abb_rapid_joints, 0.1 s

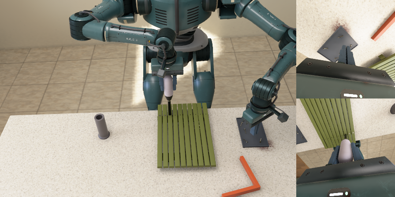R joints 103 23 -97 103 101 -86 78, 412 -39 193, 0 0 -100, 3 -100 0, 34. L joints 66 44 -70 83 73 -91 71, 521 273 60, 0 0 -100, 57 -82 0, 2. Torso joints 344. Base. Camera 1299 -4 986, -72 -9 -69, -5 100 -8
T_ROB_R: MoveAbsJ [102.6,22.7,-96.9,103.1,100.9,-85.5,77.7], vmax, fine, tool0;
T_ROB_R: g_MoveTo 33.7;
T_ROB_L: MoveAbsJ [65.8,44.4,-69.7,83.4,72.7,-90.9,70.7], vmax, fine, tool0;
T_ROB_L: g_MoveTo 1.7;
Set_torso [343.8];
Set_base [0.0,0.0,0.0];

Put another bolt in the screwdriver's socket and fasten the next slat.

T_ROB_R: MoveAbsJ [102.2,22.8,-97.2,103.3,100.4,-85.1,77.8], vmax, fine, tool0;
T_ROB_R: g_MoveTo 0.4;
T_ROB_L: MoveAbsJ [65.9,44.3,-69.7,83.2,72.7,-90.9,70.6], vmax, fine, tool0;
T_ROB_L: g_MoveTo 0.0;
